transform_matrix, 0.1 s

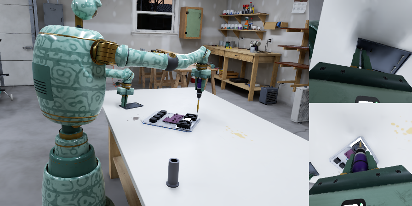R 632 -412 200, 0 0 -100, -7 -100 0, 32. L 469 87 19, -14 2 -99, 98 -17 -14, 7. Base. Camera -716 -1223 557, 72 63 -28, 66 -75 4
right matrix: 0.998 -0.067 0.001 0.632 -0.067 -0.998 0.004 -0.412 0.001 -0.004 -1.000 0.200; gripper: 0.032
left matrix: 0.169 0.976 -0.139 0.469 0.986 -0.168 0.024 0.087 0.000 -0.141 -0.990 0.019; gripper: 0.007
base: 0.000 0.000 0.000

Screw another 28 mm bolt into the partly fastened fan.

right matrix: 0.998 -0.067 0.002 0.632 -0.067 -0.998 0.004 -0.412 0.001 -0.004 -1.000 0.201; gripper: 0.000
left matrix: 0.169 0.980 -0.104 0.470 0.986 -0.168 0.020 0.087 0.002 -0.106 -0.994 0.018; gripper: 0.009
